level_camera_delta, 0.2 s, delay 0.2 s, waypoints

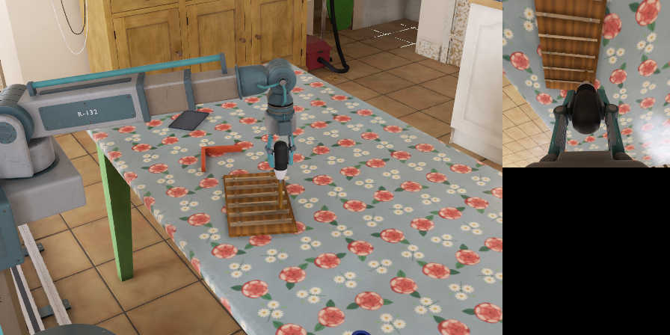R 62 739 1331, 1 100 0, 98 -1 22, 36. Base. Camera 914, -1 50 87, 100 2 0

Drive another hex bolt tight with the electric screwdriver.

R499501500500431500484 B500499500
